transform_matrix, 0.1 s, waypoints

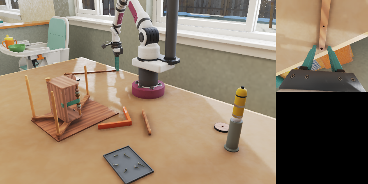R -128 -386 778, 0 0 -100, -55 -84 0, 39. Camera 865 758 1261, -66 -64 -40, -69 72 0
matrix: 0.837 -0.547 0.000 -0.128 -0.547 -0.837 0.003 -0.386 -0.002 -0.002 -1.000 0.778; gripper: 0.039

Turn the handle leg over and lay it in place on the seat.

matrix: 0.845 -0.535 -0.002 -0.128 -0.535 -0.845 0.001 -0.385 -0.002 0.001 -1.000 0.773
